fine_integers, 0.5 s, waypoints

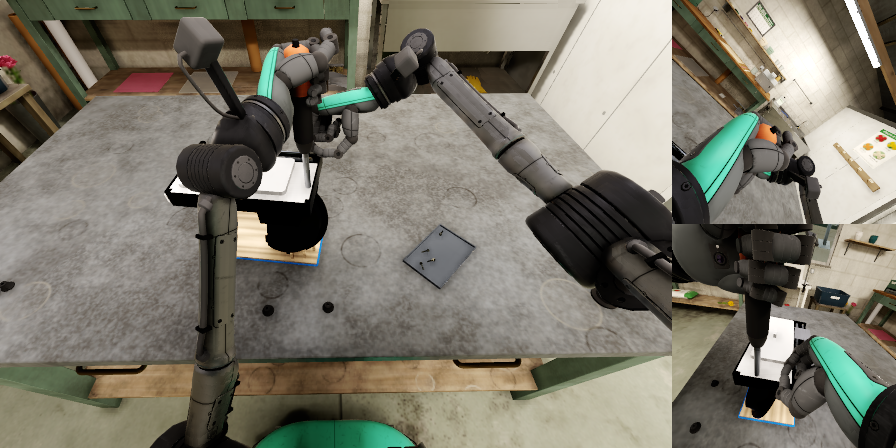R 550 19 219, -41 30 -86, 30 94 18, 0, tips 17 41 106, 19 51 107, 6 45 64, -10 42 57, -22 41 52. L 531 -18 393, 45 -89 7, -88 -46 -9, 0, tips 36 -64 103, 20 -36 70, 5 -35 69, -9 -32 64, -22 -32 60. Base. Camera 135 -2 531, 64 -1 -77, -1 -100 0
54988,1889,21899,-3511,-26269,-3489,0,1702,4075,10608,1921,5140,10741,650,4465,6424,-975,4182,5748,-2159,4138,5213,53137,-1758,39273,14596,-9859,16575,0,3571,-6356,10270,2001,-3631,7009,535,-3516,6949,-901,-3169,6372,-2169,-3184,5961,0,0,0

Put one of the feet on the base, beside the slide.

55055,1924,21868,-3513,-26265,-3482,0,1760,4468,10403,1985,4848,10594,646,4446,6447,-982,4197,5726,-2129,4140,5209,53212,-1446,43156,14589,-9780,16569,0,3428,-6503,10217,2101,-4532,5508,536,-4317,5650,-990,-4471,5483,-2188,-3975,4845,-12,-5,-1
